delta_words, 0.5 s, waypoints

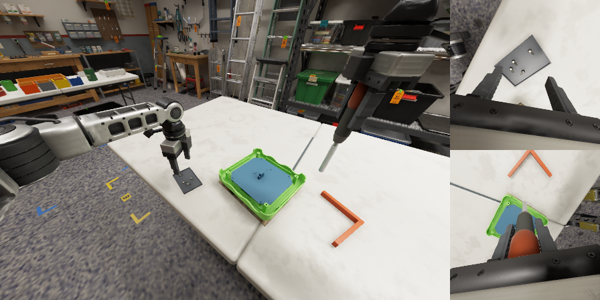R 264 143 292, -1 100 0, -7 0 -100, 35. L -158 382 407, 0 100 0, 25 0 97, 74. Base. Head -6 38. Camera 468, 0 62 79, 100 0 0

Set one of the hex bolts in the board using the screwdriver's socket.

R up 1 close 34 L left 16 down 11 away 19 ccw 38 close 15 B500500500 E500500
